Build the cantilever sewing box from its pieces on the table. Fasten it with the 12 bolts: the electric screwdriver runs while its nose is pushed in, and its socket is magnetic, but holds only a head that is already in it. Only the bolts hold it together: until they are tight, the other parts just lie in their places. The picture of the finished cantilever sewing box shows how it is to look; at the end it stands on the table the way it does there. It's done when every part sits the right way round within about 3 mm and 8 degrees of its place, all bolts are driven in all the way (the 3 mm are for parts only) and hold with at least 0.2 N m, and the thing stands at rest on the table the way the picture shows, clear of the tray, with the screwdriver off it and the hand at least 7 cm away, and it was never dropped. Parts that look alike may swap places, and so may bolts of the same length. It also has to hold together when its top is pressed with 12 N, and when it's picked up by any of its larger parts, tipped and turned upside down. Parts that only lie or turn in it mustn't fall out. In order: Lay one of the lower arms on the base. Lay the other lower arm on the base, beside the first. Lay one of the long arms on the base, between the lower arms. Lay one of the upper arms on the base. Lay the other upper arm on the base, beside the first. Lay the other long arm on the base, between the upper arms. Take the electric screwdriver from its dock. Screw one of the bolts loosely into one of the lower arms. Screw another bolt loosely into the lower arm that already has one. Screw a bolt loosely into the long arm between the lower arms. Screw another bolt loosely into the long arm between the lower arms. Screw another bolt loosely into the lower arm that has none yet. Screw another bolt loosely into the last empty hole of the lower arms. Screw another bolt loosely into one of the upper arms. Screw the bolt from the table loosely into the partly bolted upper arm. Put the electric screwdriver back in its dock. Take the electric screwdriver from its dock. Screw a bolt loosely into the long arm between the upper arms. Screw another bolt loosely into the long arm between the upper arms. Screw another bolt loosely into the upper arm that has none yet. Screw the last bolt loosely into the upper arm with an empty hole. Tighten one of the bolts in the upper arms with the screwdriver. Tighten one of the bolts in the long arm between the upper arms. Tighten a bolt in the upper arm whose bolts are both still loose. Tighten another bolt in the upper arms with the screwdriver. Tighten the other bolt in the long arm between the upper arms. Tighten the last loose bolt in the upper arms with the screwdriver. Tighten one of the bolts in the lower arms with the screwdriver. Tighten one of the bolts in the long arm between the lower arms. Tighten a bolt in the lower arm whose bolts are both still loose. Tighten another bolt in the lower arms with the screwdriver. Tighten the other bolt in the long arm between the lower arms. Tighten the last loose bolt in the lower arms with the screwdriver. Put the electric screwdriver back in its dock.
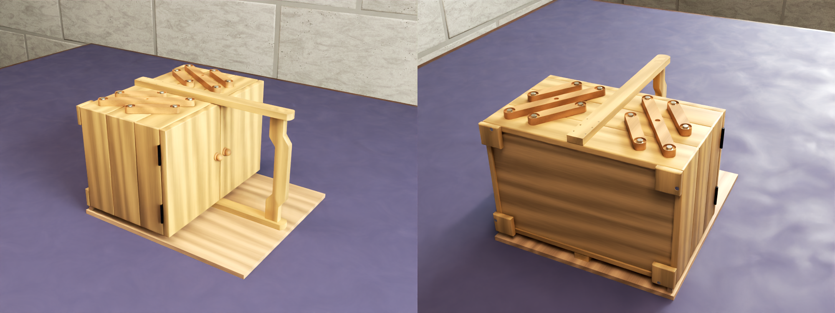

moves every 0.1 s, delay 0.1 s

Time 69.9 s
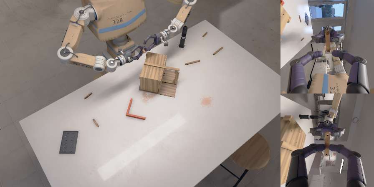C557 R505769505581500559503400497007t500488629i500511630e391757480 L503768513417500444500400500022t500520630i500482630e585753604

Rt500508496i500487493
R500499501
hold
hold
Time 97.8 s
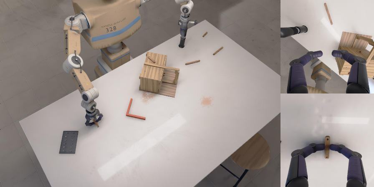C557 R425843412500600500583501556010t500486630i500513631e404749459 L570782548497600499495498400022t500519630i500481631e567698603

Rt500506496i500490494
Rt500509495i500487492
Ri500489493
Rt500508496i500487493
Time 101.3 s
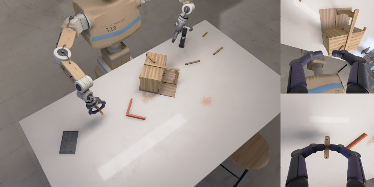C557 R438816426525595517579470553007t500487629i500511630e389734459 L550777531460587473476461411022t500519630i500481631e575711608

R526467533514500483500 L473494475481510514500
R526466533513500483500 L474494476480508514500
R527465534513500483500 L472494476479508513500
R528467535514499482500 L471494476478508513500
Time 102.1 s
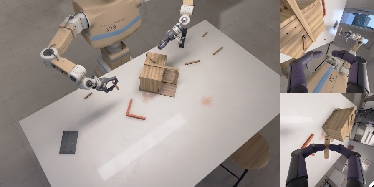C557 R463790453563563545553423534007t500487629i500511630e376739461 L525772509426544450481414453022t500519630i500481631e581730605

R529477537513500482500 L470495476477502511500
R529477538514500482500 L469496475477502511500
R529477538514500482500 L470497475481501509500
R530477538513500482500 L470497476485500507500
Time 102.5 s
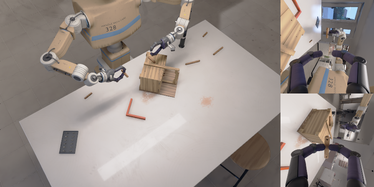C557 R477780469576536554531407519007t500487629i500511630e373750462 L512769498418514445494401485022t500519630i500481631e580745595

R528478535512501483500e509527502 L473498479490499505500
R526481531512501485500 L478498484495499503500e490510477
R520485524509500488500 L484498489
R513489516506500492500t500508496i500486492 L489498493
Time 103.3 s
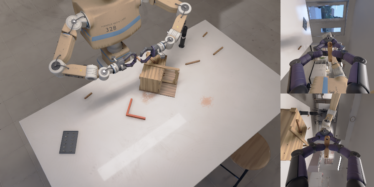C557 R494768488582499558501400497006t500487629i500510630e379765464 L497768487417498444502400500022t500519630i500481631e574753581

hold
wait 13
L500498501
L500495499501499500500
L500492497502498499500
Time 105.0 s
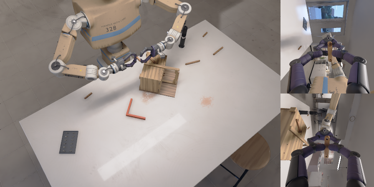C557 R494768488582498557501400497006t500487629i500510630e379765464 L498768486418499443502400500022t500519630i500481631e574753581

L497493495
L493497495
L493498495
L494498496
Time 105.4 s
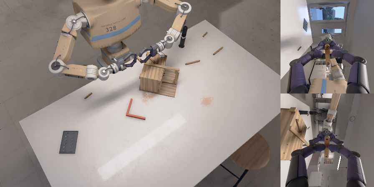C557 R494768488582498557501400497006t500487629i500510630e379765464 L496766484418500442501400498022t500519630i500481631e573752579

L495499498
L497499499
hold
Ri500486491
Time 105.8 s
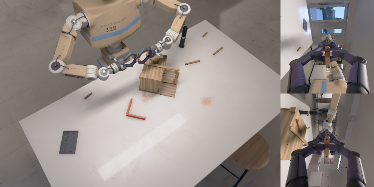C557 R494768488582498557501400497006t500487629i500510630e379765464 L494766482418500442501400499022t500519630i500481631e572752577

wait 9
Lt500498500i500501500
Lt500495500i500505500
hold
Lt500496500i500505500
Lt500497500i500505500
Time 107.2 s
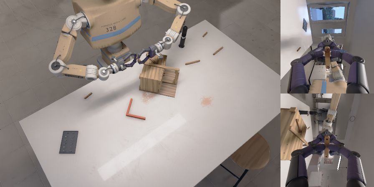C557 R494768488582498557501400497006t500487629i500510630e379765464 L494766482418500442501400499014t500515630i500485631e572752577

Li500505500
Lt500502500i500505500
Lt500500499i500503498
Lt500496497i500508495
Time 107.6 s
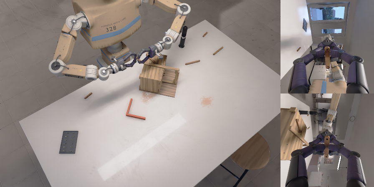C557 R494768488582498557501400496006t500487629i500510630e379765464 L494766482418500442501400499010t500514630i500488631e572752577

R500499502t500508496 L499498502t500491495i500512492
hold
Lt500491496i500513493
hold
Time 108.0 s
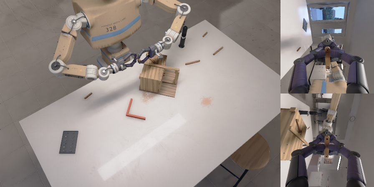C557 R494768488582498557500400497006t500487630i500510630e379765464 L494766482418500442501400499007t500513629i500489630e572752577

hold
hold
Lt500493496
hold
hold
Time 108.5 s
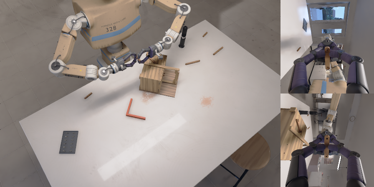C557 R494768488582498557501400497005t500488630i500509630e379765464 L494766482418500442501400499007t500512629i500489630e572752577

Rt500506497i500490494
Rt500502499i500497498
Rt500499500i500501500
Rt500496500i500504500
Rt500494500i500506500
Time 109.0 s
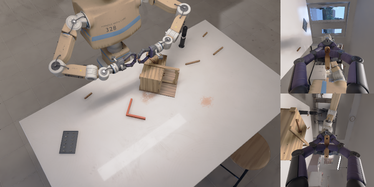C557 R494768488582498557501400497007t500487630i500510630e379765464 L494766482418500442501400499007t500512629i500489630e572752577

Rt500493500i500509500
Ri500507501 L500499501
Rt500498500
Li500514492
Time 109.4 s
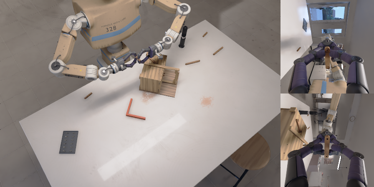C557 R494768488582498557501400497022t500480630i500519631e379765464 L494766482418500442501400499007t500512629i500489630e572752577

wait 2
R498499500
R495499498
R491498494
R487498491
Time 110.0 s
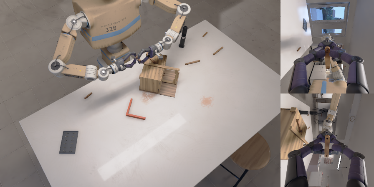C557 R493768487582498557501400497022t500480630i500519631e377764464 L494766482418500442501400499007t500512629i500489630e572752577

R482498488
R481498488
R488498492
R496498498
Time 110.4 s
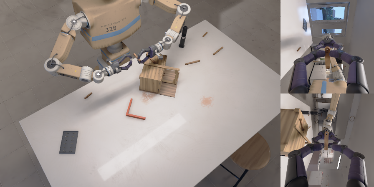C557 R486768482582499557501400497022t500480630i500519631e372763465 L494766482418500442501400499007t500512629i500489630e572752577

hold
hold
hold
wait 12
R499497498499499502500 L503500504502500498500
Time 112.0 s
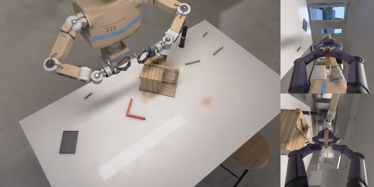C557 R485768481582498557500400497022t500480630i500519631e372762465 L494766482418500442501400499007t500512629i500489630e572752577

R497495493497499506500 L507502507505500494500
R494492485494500511500 L512505512509500489500
R491489478492501515500 L516508517512500486500
R489487473491501518500 L519509520515500483500
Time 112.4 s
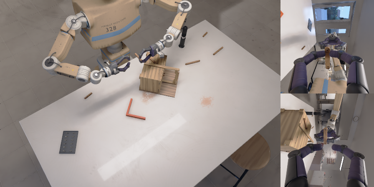C557 R483766476581511558512401502022t500480630i500519631e372754463 L498769485419515443489401489007t500512629i500489630e575743581

R489487472490501520500 L520509520516500482500
R488488474489501521500 L520509519516500482500
R486490477489501521500 L520509519516500481500
R484494481489502521500 L520509518515500481500
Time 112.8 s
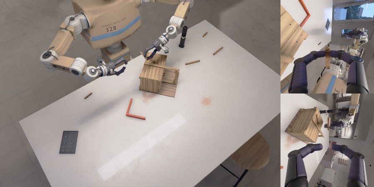C557 R477762463574542552540410515022t500481630i500519631e378737460 L507775494428548449465412467007t500512629i500489630e575727585

R481497484488502521500 L520509518516499481500e486463494
R480502488488502520500e517458506 L519509517516499482500
R479506490488502521500e514458510 L519510517516499481500
R477510493488502521500e512463511 L518511517515500481500
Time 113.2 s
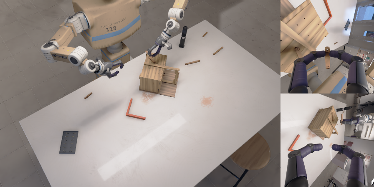C557 R469762456561566543562426525022t500481630i500519631e383724462 L516780500443573461446432451007t500512629i500489630e571716584

R475514495488503521500e510469511 L518511517515500481500
R473517498488503520500e506474510 L517511517515499481500
R472518500488503520500e505477510 L517512517515499481500
R471518500488503520500e507479510 L517512518516499481500
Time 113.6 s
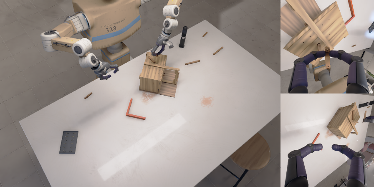C557 R455769452536590526584457532022t500481630i500519631e384708467 L526787509471594481430465437007t500512629i500489630e558703576

R473518500488503519500e510482509 L516514518515499482500
R475517500488503518500e512484508 L513519514511499485500
R477516501488503517500 L509524509507500490500
R482512501491502513500 L505522505504500495500
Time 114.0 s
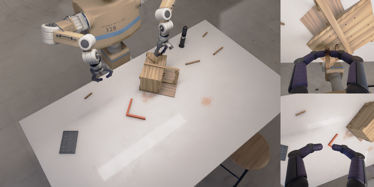C557 R442777451511599508594487533022t500481630i500519631e387702471 L533795516494600499427495432007t500512629i500489630e549702567

R489507501494502509500 L502515502
R494503501 L501508501500500499500
hold
hold
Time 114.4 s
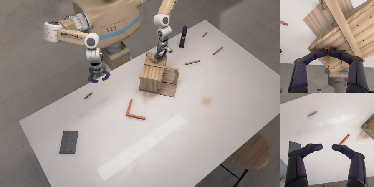C557 R438781451500600500595500531022t500481630i500519631e389701471 L535801516497600502427499432007t500512629i500489630e549704565

hold
hold
hold
Lt500493497
hold
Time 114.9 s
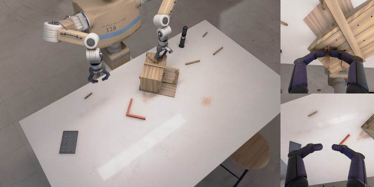C557 R438781451500600501595500531022t500481630i500519631e389701471 L535801516497600501427499432007t500512629i500489630e549704565

hold
hold
Lt500492496
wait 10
L500501502i500513492
L500503503
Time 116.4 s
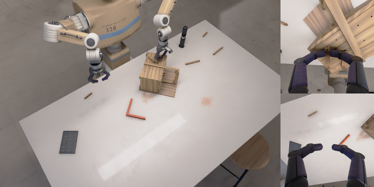C557 R438780451500600501595500531022t500481630i500519631e389701471 L535801516497600501427499432007t500513630i500489630e549704565

L501504502
L501503501t500494497i500511494
L500503502t500498499i500504498
L500503502t500501500i500499500
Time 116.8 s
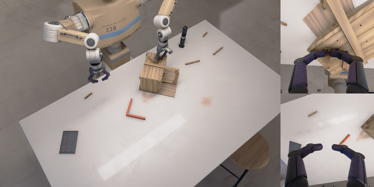C557 R438780451500600501595500531022t500481630i500519631e389701471 L535803516497600501427499432007t500513630i500489630e549705565

Lt500501500
L500500501
L500500501t500502499i500498499
L500501502t500503499i500497499
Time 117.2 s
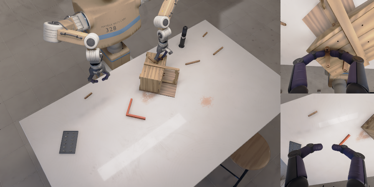C557 R438780451500600501595500531022t500481630i500519631e389701471 L535804516497600501427499432010t500514630i500487631e550706564

L500500502
Lt500501500i500498500
hold
Lt500500501i500499501
L500498501
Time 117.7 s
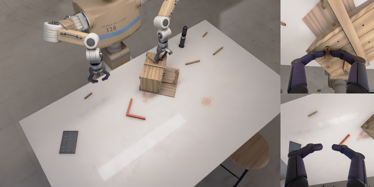C557 R438780451500600501595500531022t500481630i500519631e389701471 L535804516497600501427499432016t500517630i500484630e550706564

hold
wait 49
L500497502
L500493502
L500487501
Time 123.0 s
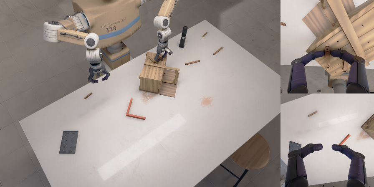C557 R438781451500600501595500531022t500481630i500519631e389701471 L535804516497600501426499432017t500517630i500484631e550706564

L506478501500498500500
L516472501500494500500t500502500i500497500
L532480500500489500500
L545492499500483500500t500502500
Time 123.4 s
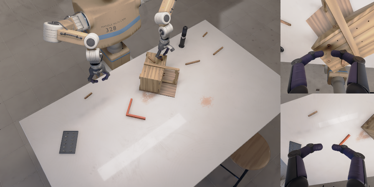C557 R438780451500600501595500531022t500481630i500519631e389701471 L540794516497600501431498428019t500518630i500483631e550702568

L549500498500481500500e514518499
L548504499500480500500
L546510505500479499500
L544516510500478499500
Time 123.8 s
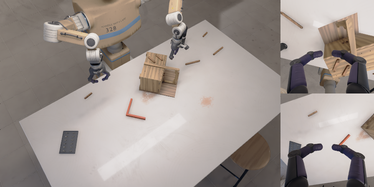C557 R438781451500600501595500531022t500481630i500519631e389701471 L558795514496600500451498413022t500519630i500481631e555707568

L538523517500478499500e521528506
L533530523500478499500
L526534527500479499500
L522536529499480499500
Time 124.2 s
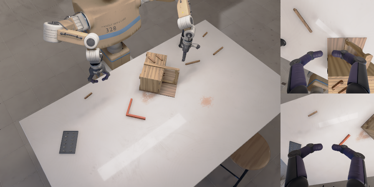C557 R438780451500600501595500531022t500481630i500519631e389701471 L577807521496600499487499401022t500519630i500481631e566720574

L519537529499481499500
L517538527500481500500
L516538525500482500500e513531514
Re505498501 L515537523500485499500
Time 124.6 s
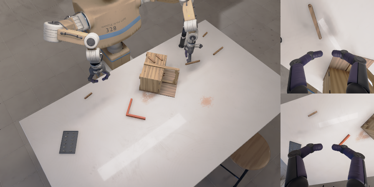C557 R438780451500600501595500531022t500481630i500519631e389701471 L585822531497600498513499401022t500519630i500481631e573728580

L509533517500490499500
L504527508499495499500
L500522504
L499513501
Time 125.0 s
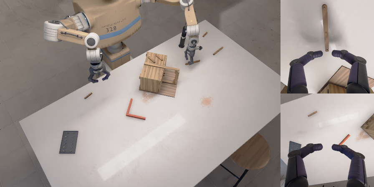C557 R438780451500600501595500531022t500481630i500519631e389701471 L590838538498600498529499404022t500519630i500481631e576738584

L499505501500500500500
hold
hold
hold
hold
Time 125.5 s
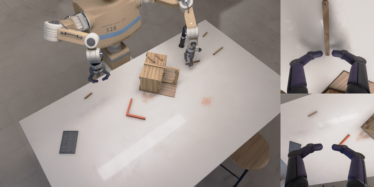C557 R438780451500600501595500531022t500481630i500519631e389701471 L590841538498600498530499405022t500519630i500481631e576741583

hold
hold
hold
L499499501
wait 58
L499494500
L500489500
L500482501
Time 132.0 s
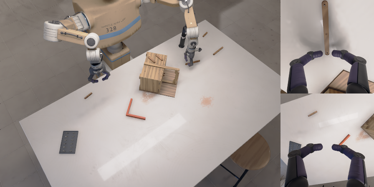C557 R438780451500600501595500531022t500481630i500519631e389701471 L590839538498600498530499405022t500519630i500481631e576739584

L500477501500501500500
L499490501
L498511501
L499519501
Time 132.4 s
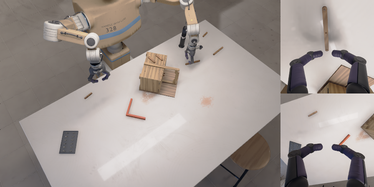C557 R438780451500600501595500531022t500481630i500519631e389701471 L590837538498600498529499404022t500519630i500481631e576738584

R500499501 L500513501
L499506501
L499501501499500500500
hold
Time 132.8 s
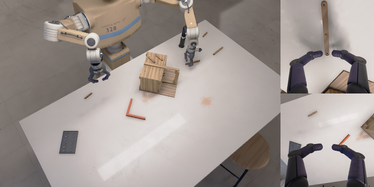C557 R438780451500600501595500531022t500481630i500519631e389701471 L590841538498600498529499404022t500519630i500481631e576741583

hold
hold
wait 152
L500500501
L501502502500499500500
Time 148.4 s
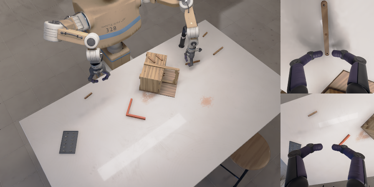C557 R438780451500600501595500531022t500481630i500519631e389701471 L590841538498600498529498404022t500519630i500481631e576741584

L501503503
L500503502
L499503501
L499503501
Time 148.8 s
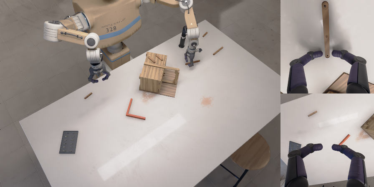C557 R438780451500600501595500531022t500481630i500519631e389701471 L591843538497600498530499405022t500519630i500481631e576742584

L499503501
L499502501
L499502501
L500502501
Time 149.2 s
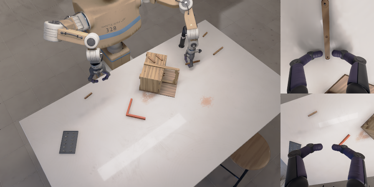C557 R438780451500600501595500531022t500481630i500519631e389701471 L591845538497600498530499405022t500519630i500481630e576743583

L499498501
hold
hold
hold
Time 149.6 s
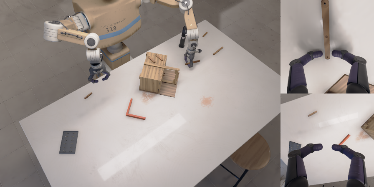C557 R438780451500600501595500531022t500481630i500519631e389701471 L591845538497600498530499405022t500519630i500481630e576743583

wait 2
Lt500494500i500505500
L500499501
Li500505500
Lt500497500i500505500
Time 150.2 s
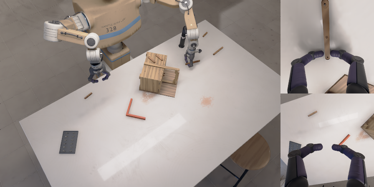C557 R438780451500600501595500531022t500481630i500519631e389701471 L591845538498600498530499405013t500514630i500485630e576743583

Lt500498500i500505500
Lt500501500i500500501
Lt500500498i500504498
Lt500496497i500508495
Lt500492495i500513492
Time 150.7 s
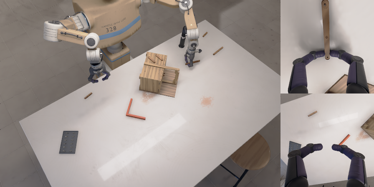C557 R438780451500600501595500531022t500481630i500519631e389701471 L591845538497600498530499405011t500514630i500487631e576743583

hold
L499498501t500492496i500512494
hold
Lt500492496
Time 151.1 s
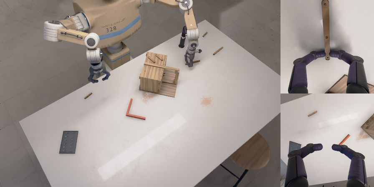C557 R438780451500600501595500531022t500481630i500519631e389701471 L591845538497600498530499405007t500513629i500489629e576743583

hold
Li500513493
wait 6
L499498501
L499494501
L499488501
